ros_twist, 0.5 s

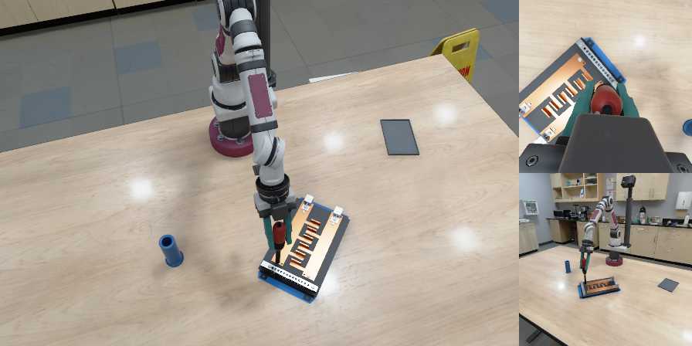R 462 -10 152, 33 0 -94, 0 -100 0, 30. Camera 839 -153 972, -57 15 -81, 29 96 -2

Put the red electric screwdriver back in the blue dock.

twist: {linear: {x: 0.000, y: 0.000, z: 0.000}, angular: {x: 0.00, y: 0.00, z: 0.00}}
gripper: {position: 0.000}
